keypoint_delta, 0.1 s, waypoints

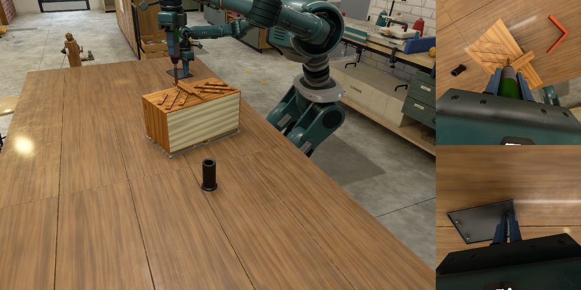R -171 586 1674, 0 100 -1, 56 0 -83, 7. L -143 292 1050, 0 100 0, 24 0 97, 31. Base. Camera 1373, 0 53 85, 100 0 0

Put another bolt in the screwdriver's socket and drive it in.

R500500500497500504503500496 L500504500493500471507500529 B500500500
